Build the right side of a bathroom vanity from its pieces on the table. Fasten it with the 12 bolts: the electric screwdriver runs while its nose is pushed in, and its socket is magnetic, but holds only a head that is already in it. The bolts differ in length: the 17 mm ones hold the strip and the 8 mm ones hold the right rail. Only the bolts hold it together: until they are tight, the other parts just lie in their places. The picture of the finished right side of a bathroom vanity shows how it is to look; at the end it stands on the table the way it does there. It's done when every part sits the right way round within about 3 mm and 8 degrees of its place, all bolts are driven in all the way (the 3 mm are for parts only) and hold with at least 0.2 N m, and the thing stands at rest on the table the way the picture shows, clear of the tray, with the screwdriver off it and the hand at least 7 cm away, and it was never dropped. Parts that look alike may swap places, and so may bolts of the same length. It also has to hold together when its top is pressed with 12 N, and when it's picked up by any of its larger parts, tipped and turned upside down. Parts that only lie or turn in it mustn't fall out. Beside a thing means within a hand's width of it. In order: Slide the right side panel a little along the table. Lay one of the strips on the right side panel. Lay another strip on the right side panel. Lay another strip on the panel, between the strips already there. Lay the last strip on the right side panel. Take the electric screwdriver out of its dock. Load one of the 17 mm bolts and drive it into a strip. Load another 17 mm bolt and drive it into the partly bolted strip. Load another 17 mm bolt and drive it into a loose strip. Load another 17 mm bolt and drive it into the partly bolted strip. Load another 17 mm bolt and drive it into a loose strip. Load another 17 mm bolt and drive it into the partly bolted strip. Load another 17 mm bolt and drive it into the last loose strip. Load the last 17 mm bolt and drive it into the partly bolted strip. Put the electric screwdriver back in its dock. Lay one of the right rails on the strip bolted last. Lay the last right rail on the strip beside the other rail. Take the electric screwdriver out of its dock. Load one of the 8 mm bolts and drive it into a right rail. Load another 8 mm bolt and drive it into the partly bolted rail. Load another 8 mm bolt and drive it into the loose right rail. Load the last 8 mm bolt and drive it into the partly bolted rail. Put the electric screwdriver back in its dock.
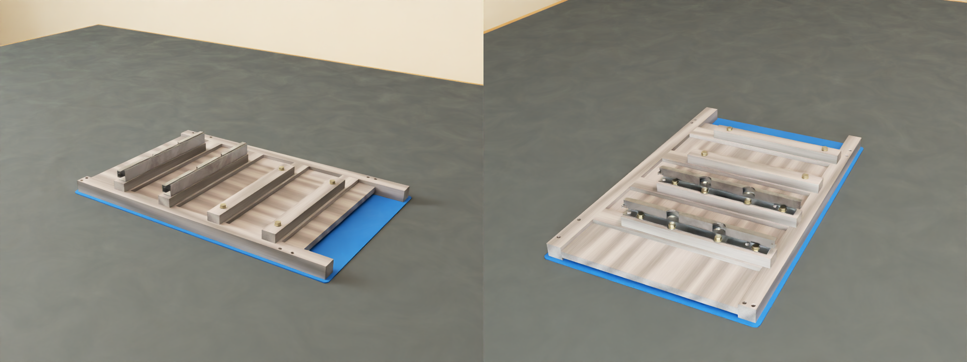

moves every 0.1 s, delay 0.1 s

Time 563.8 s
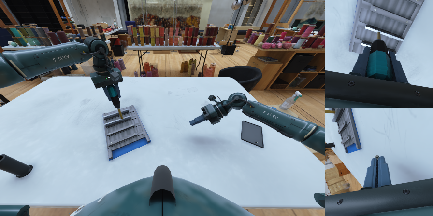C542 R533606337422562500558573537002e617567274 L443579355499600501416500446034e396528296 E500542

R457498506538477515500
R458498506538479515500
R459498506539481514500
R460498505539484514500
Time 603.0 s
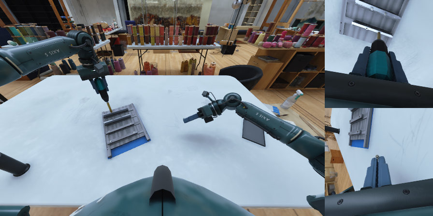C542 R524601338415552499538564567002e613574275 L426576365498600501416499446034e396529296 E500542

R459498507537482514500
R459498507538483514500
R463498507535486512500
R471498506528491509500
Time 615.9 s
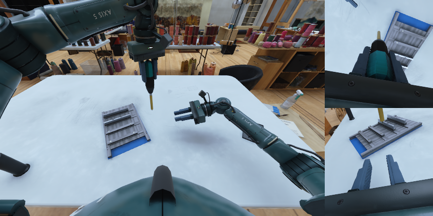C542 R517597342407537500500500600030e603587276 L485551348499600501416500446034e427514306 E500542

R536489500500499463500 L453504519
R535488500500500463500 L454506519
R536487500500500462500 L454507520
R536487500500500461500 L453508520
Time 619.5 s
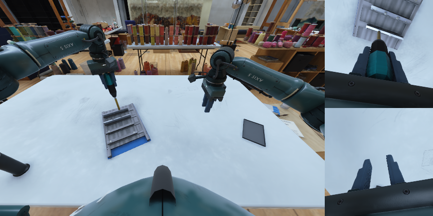C542 R549585341501600498501502600030e604548294 L436573370499600501416500446034e405527301 E500542

L501502499
L500502499
L500503499
hold
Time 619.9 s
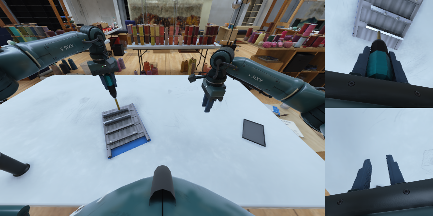C542 R549585341501600498501502600030e604548295 L436573370499600502416500446034e404527301 E500542

L500499500500500500500
hold
hold
hold
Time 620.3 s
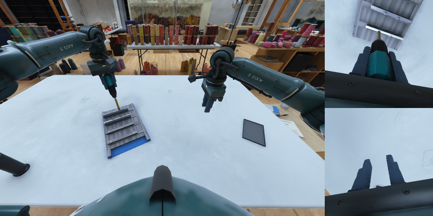C542 R549585341501600498501502600030e604548294 L436573369499600501416500446034e404527301 E500542

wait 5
L500499499
hold
hold
L500499500
L500501501
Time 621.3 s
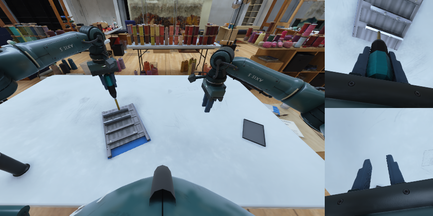C542 R549585341501600498501502600030e604548294 L436573369499600501416500446034e404527301 E500542

hold
L500501500
L501500500500500500500
hold
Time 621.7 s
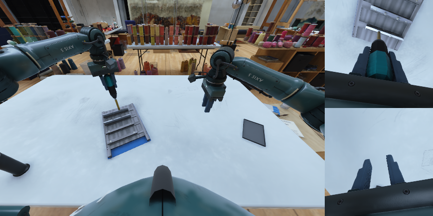C542 R549585341501600498501502600030e604548295 L436574369499600501416500446034e404527301 E500542

L500499500
hold
hold
hold
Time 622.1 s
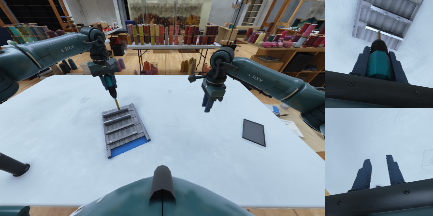C542 R549585341501600498501502600030e604548295 L436574369499600501416500446034e404527301 E500542

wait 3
L500499499
L499499498
L499499498
hold
hold
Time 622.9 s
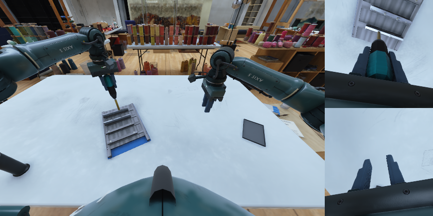C542 R549585341501600498501502600030e604548294 L435574369499600502416500446034e404528301 E500542

L501499501
L501499502
hold
hold
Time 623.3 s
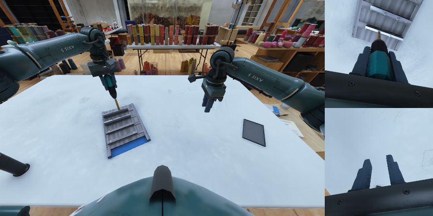C542 R549585341501600498501502600030e604548294 L436574369499600501416500446034e404528301 E500542

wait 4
L500502500
L500504500
L500506500
L500506501
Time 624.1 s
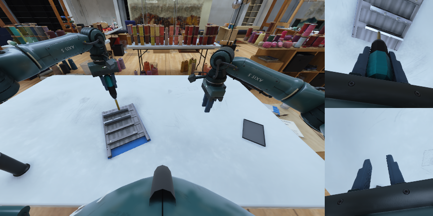C542 R549585342501600499501501600030e604548295 L436574370499600501416500446034e404528302 E500542

hold
hold
L500505500
hold
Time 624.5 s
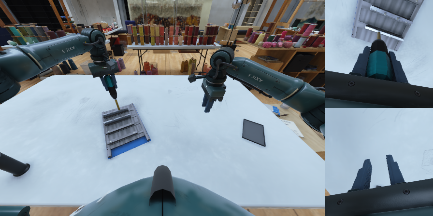C542 R549585342501600499501501600030e604548295 L436575370499600501416500446034e404528302 E500542

hold
hold
hold
hold
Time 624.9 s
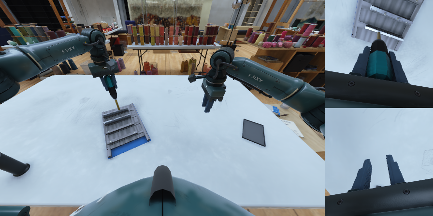C542 R549585342501600498501502600030e604548295 L436575370499600501416500446034e404528302 E500542

hold
hold
hold
hold
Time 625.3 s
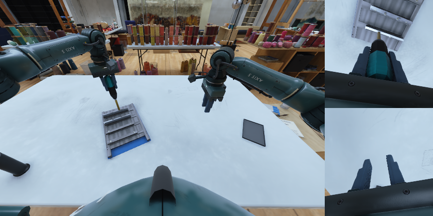C542 R549585342501600498501501600030e604548295 L436575370499600501416500446034e404528302 E500542

hold
L500505500
hold
hold
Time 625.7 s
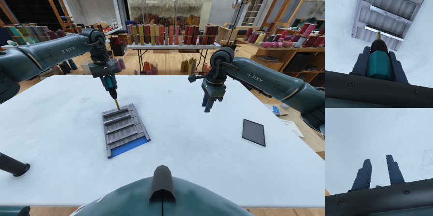C542 R549585342501600499501501600030e604548295 L436575370499600501416500446034e404528302 E500542

L500505501
hold
hold
hold
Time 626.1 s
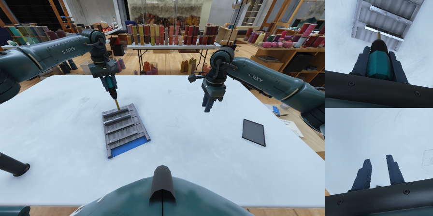C542 R549585342501600499501501600030e604548295 L436576370499600501416500446034e404528302 E500542

hold
hold
hold
L500505500
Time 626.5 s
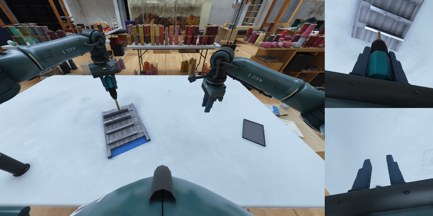C542 R549585342501600499501501600030e604548295 L436576370499600501416500446034e404528302 E500542

hold
hold
hold
hold
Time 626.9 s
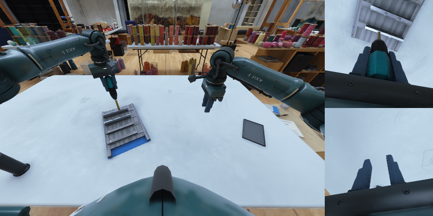C542 R549585342501600499501501600030e604548295 L436576370499600501416500445034e404528302 E500542

hold
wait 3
L500502500
L500500500
L500499500500499500500
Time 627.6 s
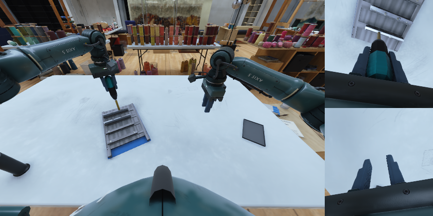C542 R549585342501600498501501600030e604548295 L436576370499600501416500446034e404528302 E500542

L500499500500497500500
L500498500500497499500
L500497500
L500495500
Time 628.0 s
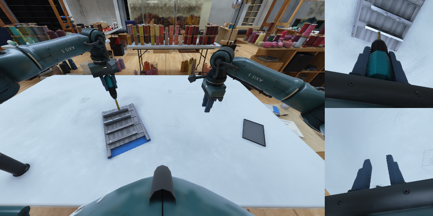C542 R549585341501600498501502600030e604548294 L436575369499600501417500444034e404528301 E500542

L501494500
L501494500
hold
hold
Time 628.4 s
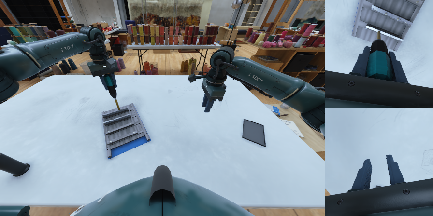C542 R549585341501600498501502600030e604547295 L436574369499600501417500444034e404527301 E500542

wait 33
L500496500
L500493500
L500489500
L501486499
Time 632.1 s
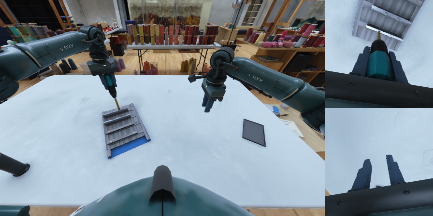C542 R549585341501600498501502600030e604548294 L436573370500600501417500444034e405527301 E500542

L501475499
L500460500
L500461500
L500478500
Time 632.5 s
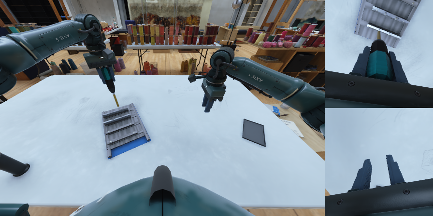C542 R549585341501600498501502600030e604548294 L436563369500600501417500444034e407523301 E500542

L500495500
hold
hold
hold
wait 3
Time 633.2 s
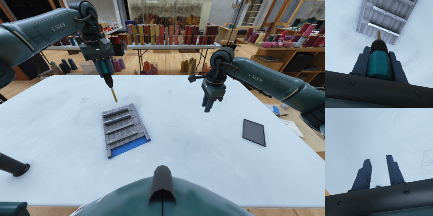C542 R549585341501600498501502600030e604548294 L436558370500600501417500444034e408520302 E500542

B499502500
B498506500
B496512500
B494517500
B493521500
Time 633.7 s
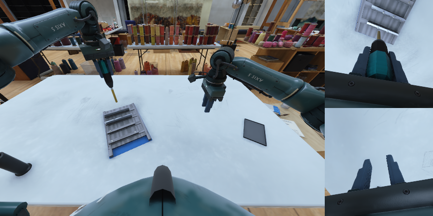C542 R549585341501600498501502600030e604548294 L436558370500600501417500444034e408520301 E500542

L500498499 B492525500
B490529500
B489532500
B488535500
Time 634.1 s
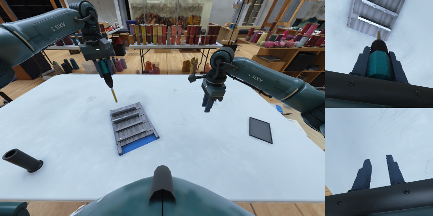C542 R549585341501600498501502600030e604548294 L436558369500600501417500444034e408520301 E500542

B488536500
B487538500
B487539500
B487538500
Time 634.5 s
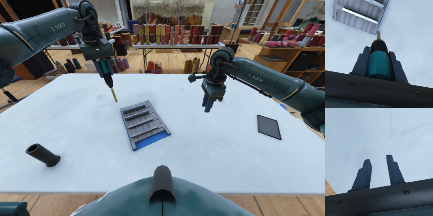C542 R549585341501600498501502600030e604548294 L436557369500600501417500444034e408520301 E500542

B488537500
B488535500
B489533500
B490530500
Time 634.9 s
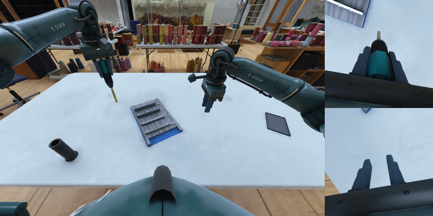C542 R549585341501600498501502600030e604548294 L436557369500600501417500444034e408520301 E500542

B491527500
B492523500
B493519500
B495514500
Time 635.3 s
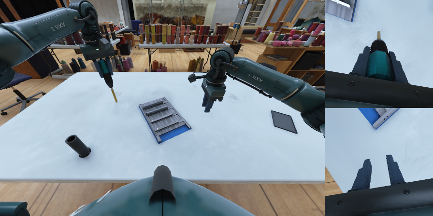C542 R550585341501600498501502600030e603548294 L436557369500600501417500444034e407520301 E500542

B497509500
hold
hold
hold
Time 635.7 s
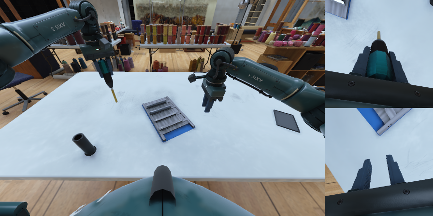C542 R550585341501600498501502600030e604548295 L436557369500600501417500444034e408520302 E500542

hold
hold
hold
hold
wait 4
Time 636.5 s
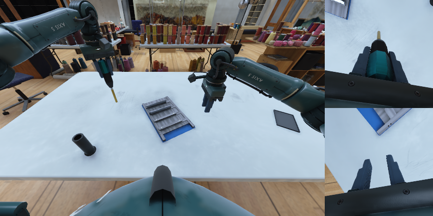C542 R549585341501600498501502600030e604548294 L436557369500600501417500444034e408520301 E500542

hold
L500494499
L499482498
L498470493
L495462482
L491463470500501500500e481476479
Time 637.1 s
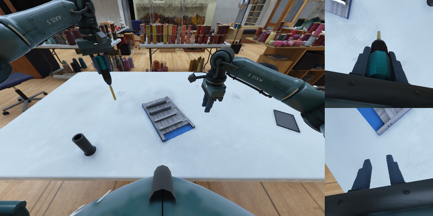C542 R549585341501600498501502600030e604548294 L435551368500600501417500444034e409517301 E500542

L488470461e471474470
L486479455e467478465
L486487452499501500500
L486493450e466496463
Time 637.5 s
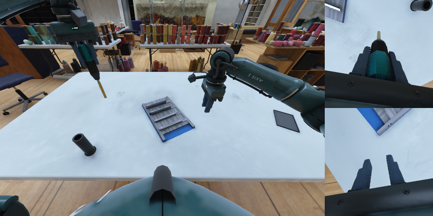C542 R549585341501600498501502600030e604548294 L431539353500600501417500444034e398508290 E500542

L485499450e467498461
L484504449500501500500
L485508450
L486511451499501500500e473517465
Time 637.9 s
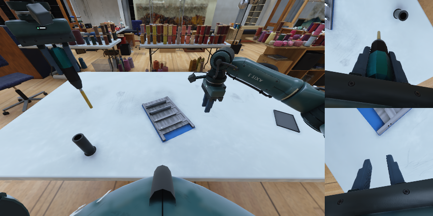C542 R549585341501600498501502600030e604548295 L423539330500600502416501446034e380510271 E500542

L486515453
L488518459499501500500
L492519471
L496517483
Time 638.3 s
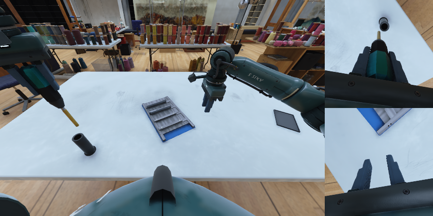C542 R549585341501600498501502600030e604547295 L418544314500600502415501447034e373517260 E500542

L499509493
hold
hold
hold
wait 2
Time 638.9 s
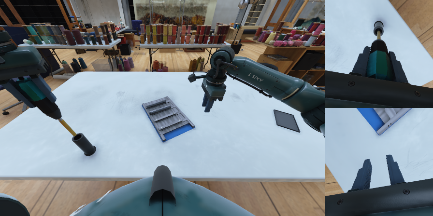C542 R549585341501600498501502600030e604547295 L417549309500600501415500447034e370521257 E500542

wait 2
L500505500
L499514501
L499523502
L500530502
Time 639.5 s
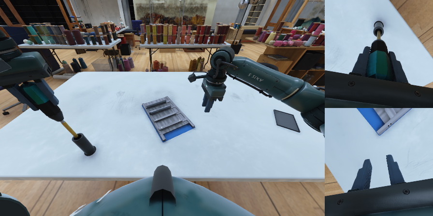C542 R549585341501600498501502600030e604547295 L417553310500600501415500447034e370522257 E500542

L500533501e496510494
L499534500
L500528499
L500521499
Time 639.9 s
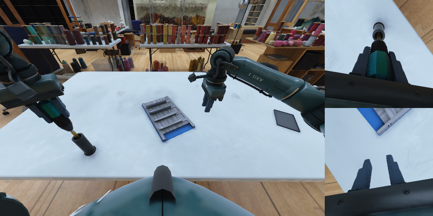C542 R549584341501600498501502600030e604547295 L417567310500600501415500447034e368526255 E500542

L501514500
L500508500
L500504500
hold
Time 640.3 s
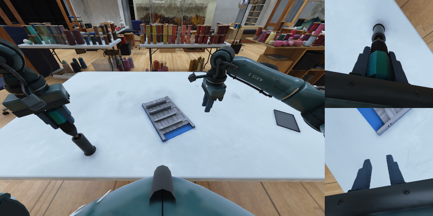C542 R549584341501600498501502600030e604547295 L417573310500600501415500447034e368529254 E500542

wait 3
L500499500
L501502500
L501505500
L501508500
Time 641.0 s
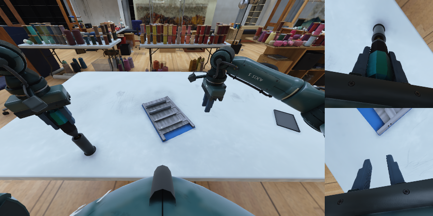C542 R549584341501600498501502600030e604547295 L417574310500600501415500447034e368529254 E500542

L500508500
L500507499
L500505499
L500504500
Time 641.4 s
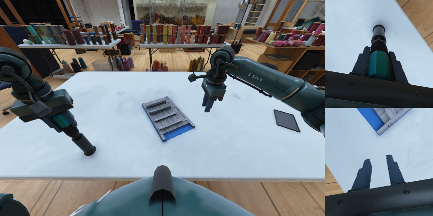C542 R549584341501600498501502600030e604547295 L417578310500600501415500447034e367530254 E500542

L500503500
L500501500
L500500500
hold
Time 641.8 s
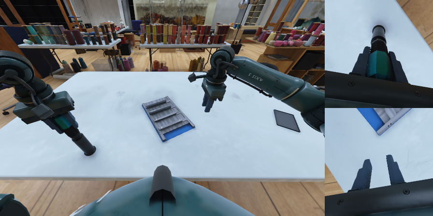C542 R549584341501600498501502600030e604547295 L417579310500600501415500447034e367531254 E500542

hold
hold
hold
L500500500500500500522
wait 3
